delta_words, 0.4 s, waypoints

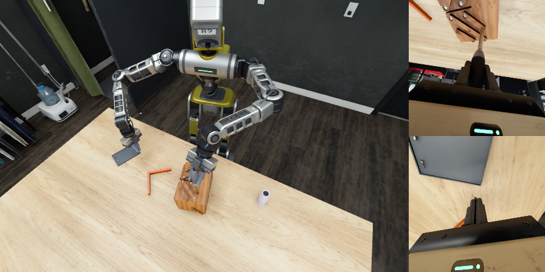R -419 936 658, 13 98 -14, 46 7 88, 2. L -63 729 357, -32 83 -45, 81 0 -58, 29. Base. Camera 1000, -3 78 62, 100 3 0

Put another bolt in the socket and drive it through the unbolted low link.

R right 40 up 13 near 29 tipnear 16 ccw 29 tipright 3 close 2 L down 7 near 1 tipaway 0 close 10 B500500500
